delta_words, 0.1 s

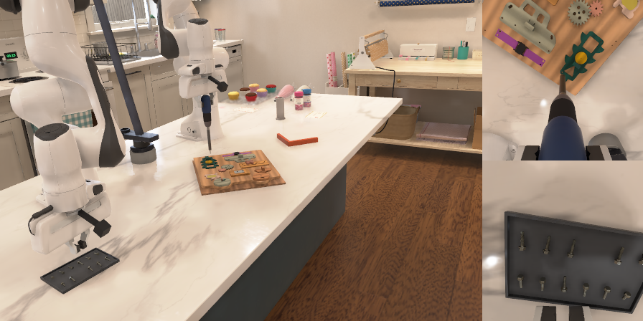R -409 512 866, 1 100 1, -48 1 -88, 10. L -147 336 1512, 0 100 0, -68 0 -73, 35. Camera 567, -2 35 94, 100 6 0

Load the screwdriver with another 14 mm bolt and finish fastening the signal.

R down 4 near 1 tipaway 0 L down 3 tipaway 0 close 10
